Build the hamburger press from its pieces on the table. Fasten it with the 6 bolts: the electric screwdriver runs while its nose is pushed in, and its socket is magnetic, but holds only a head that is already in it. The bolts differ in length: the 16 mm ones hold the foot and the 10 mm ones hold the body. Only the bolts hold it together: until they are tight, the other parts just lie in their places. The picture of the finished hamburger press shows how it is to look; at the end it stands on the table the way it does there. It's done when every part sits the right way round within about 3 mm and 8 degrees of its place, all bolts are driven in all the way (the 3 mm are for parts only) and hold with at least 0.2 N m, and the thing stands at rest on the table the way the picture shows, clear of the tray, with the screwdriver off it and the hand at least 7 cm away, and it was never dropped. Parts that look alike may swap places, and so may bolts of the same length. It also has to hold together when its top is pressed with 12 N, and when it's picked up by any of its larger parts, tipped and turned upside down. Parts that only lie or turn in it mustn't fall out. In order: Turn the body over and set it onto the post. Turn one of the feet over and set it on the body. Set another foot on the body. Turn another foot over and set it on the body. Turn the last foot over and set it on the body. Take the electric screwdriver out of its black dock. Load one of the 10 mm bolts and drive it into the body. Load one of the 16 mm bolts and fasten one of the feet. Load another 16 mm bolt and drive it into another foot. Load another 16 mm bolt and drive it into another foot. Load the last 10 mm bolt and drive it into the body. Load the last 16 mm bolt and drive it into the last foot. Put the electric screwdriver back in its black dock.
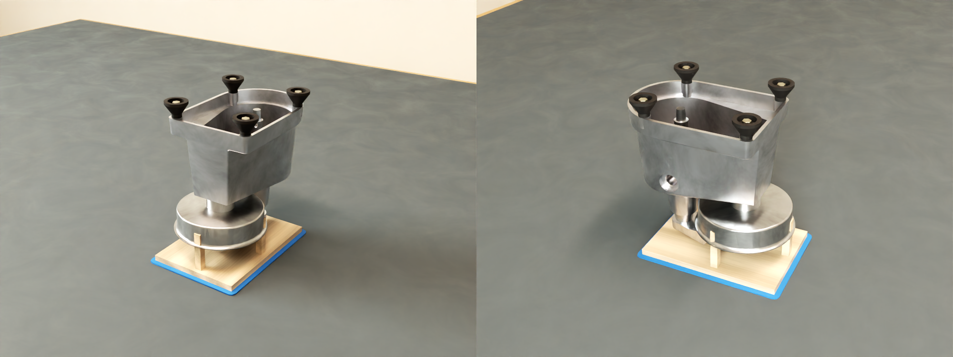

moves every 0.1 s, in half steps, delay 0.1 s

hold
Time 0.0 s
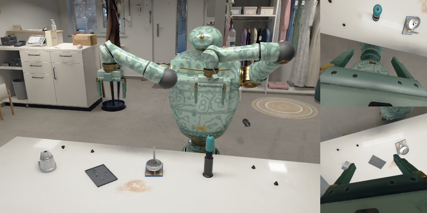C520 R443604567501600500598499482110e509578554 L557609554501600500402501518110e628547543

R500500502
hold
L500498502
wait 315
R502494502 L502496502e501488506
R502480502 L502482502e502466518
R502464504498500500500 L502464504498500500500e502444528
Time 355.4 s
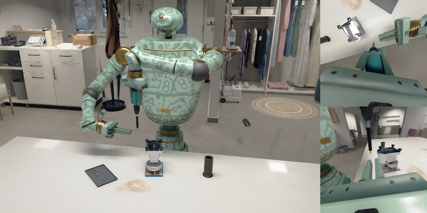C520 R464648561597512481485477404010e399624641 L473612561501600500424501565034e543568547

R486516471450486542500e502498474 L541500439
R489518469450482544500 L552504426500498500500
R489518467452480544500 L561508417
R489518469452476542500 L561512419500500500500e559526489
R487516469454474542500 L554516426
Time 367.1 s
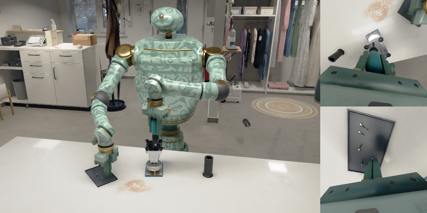C520 R442682519500600501548500588001e424616588 L496634529500600500424500565034e565589545

hold
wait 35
L500500500
L500502498
L500504500
L500504500
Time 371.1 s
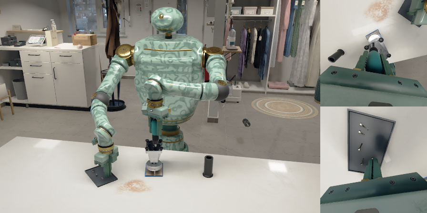C520 R442682518499600501548500588002e424616588 L496635529501600500424500565034e565590545

L500502500
L500500498
L500500498
L502500500
hold
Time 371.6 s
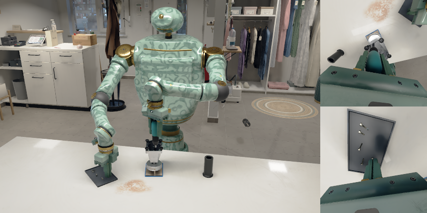C520 R442682518499600501548500588002e424616588 L496636529501600501424500565034e565590545

L502500502
L502500504
L500500504
L498500504
L496500502
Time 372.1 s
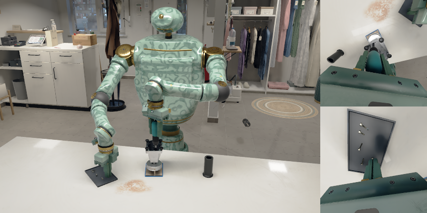C520 R442682518499600501548500588002e424616588 L496636529500600500424500565034e566591545

L496498500
L496498498
L500500498
L502500498
L504500498
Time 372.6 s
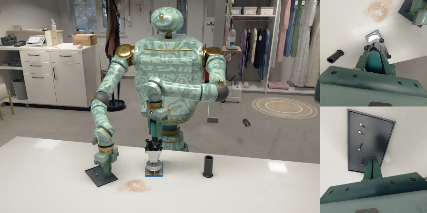C520 R442682518499600501548500588002e424616588 L495637529501600500424500565034e565591545

L504500498
L502500500
L500500502
hold
L500498502
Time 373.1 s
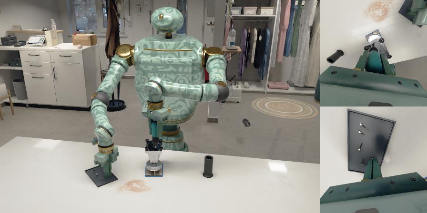C520 R442682518499600501548500588002e424616588 L496637529500600500424500565034e565591545

hold
hold
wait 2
Le510400477
hold
hold
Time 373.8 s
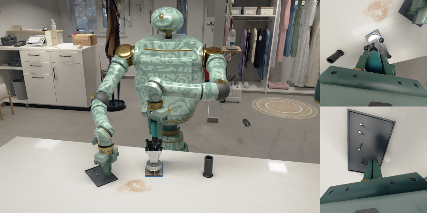C520 R442682518499600501548500588002e424616588 L495637529501600500424501565034e566583543

hold
hold
hold
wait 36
R500496502 L500500500
R500490502 L500504500
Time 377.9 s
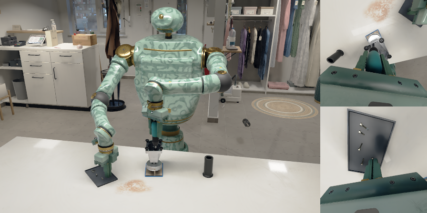C520 R442682518499600501548500588002e424616588 L496637529500600500424500565034e567579542

R500478502 L500508500
R499470506500502498500 L502510500
R503464512501510494500 L502510500
R508462519501518490500 L502510500
R514464525501530484500 L500510500
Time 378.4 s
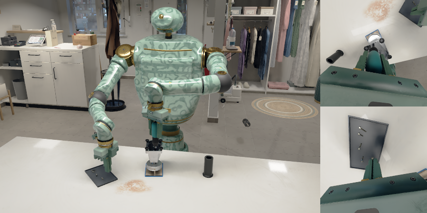C520 R442675520502600500552499585002e421615590 L496638529500600500424500565034e567579543

R516470529502542478500
R517476532504550474500
R518482530507556470500
R520484530509560467500
R519482532511560465500
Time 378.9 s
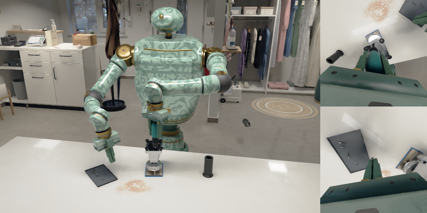C520 R446669528524597497581482556002e412617598 L496638529501600500424500565034e566579543

R519482534515558463500
R519480534519556464500e478514546
R519480532521554464500 L502508500
R519480532525554464500
R517480532527552462500
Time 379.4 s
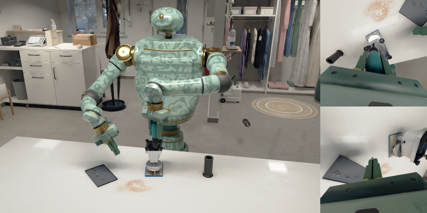C520 R452664538551586492586449504002e405621611 L496638529500600500424500565034e567579543

R517478532529548462500 L500508500
R517480532533546463500
R517480532535544461500
R517480532537540461500
R517478534540538459500
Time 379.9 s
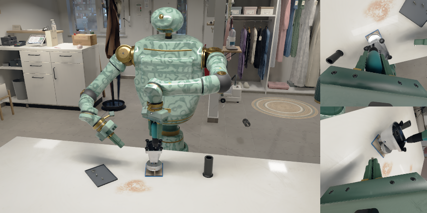C520 R456658546573567487555431452002e400622622 L496638529501600500424500565034e566579543

R517478534544536460500e494506542
R513478531544534460500
R513476531546530460500 L500508500
R513476531548526460500
R513476531550522460500
